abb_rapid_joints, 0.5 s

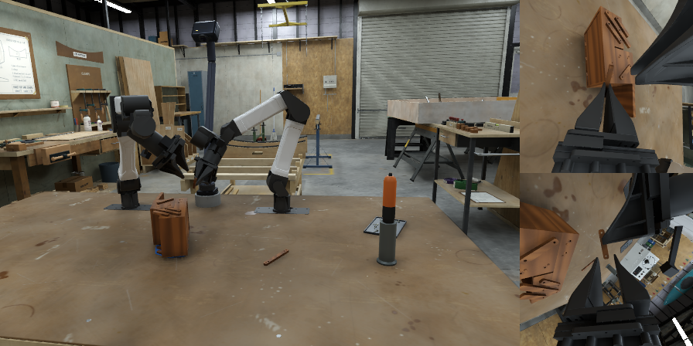R joints 37 28 62 76 43 -15, 307 31 196, -30 68 -67, -74 27 61, 25. L joints 74 -19 136 27 131 -104, 278 60 159, 75 -25 -62, 7 -90 44, 5. Camera 1331 450 419, -96 -17 -21, -17 99 -3
T_ROB_R: MoveAbsJ [37.0,27.7,62.0,75.7,43.5,-15.2], vmax, fine, tool0;
T_ROB_R: g_MoveTo 25.3;
T_ROB_L: MoveAbsJ [73.9,-18.8,136.1,26.9,130.5,-104.0], vmax, fine, tool0;
T_ROB_L: g_MoveTo 5.0;

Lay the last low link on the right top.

T_ROB_R: MoveAbsJ [38.1,27.3,64.6,71.3,43.5,-13.7], vmax, fine, tool0;
T_ROB_R: g_MoveTo 25.1;
T_ROB_L: g_MoveTo 0.0;
